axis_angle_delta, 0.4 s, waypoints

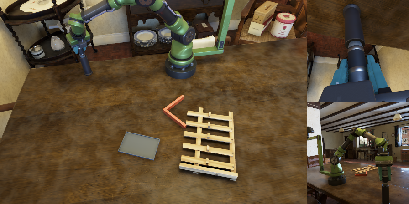R -69 -511 913, -44 -25 -86, 50 -86 0, 34. Camera 884 -242 1508, -66 6 -74, 14 99 -4

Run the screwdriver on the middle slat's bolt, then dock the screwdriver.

position: 0.0 0.0 2.9; rotation: 0.03 -0.50 0.87 0.1; gripper: 0.0
